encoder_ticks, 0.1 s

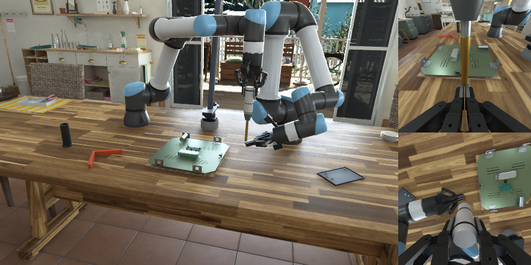R joints 55 32 54 86 90 67, 367 243 1069, 1 0 -100, -21 -98 0, 35. L joints -37 1 144 91 43 28, 370 266 850, 0 -92 -40, -100 0 0, 2. Camera 1522 347 1338, -90 -24 -37, -26 96 1
2670,2417,2657,3023,3073,2808,35,1626,2055,3690,3078,2538,2363,2

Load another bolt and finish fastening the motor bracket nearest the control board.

2668,2414,2661,3027,3069,2914,23,1629,2044,3693,3089,2540,2375,0
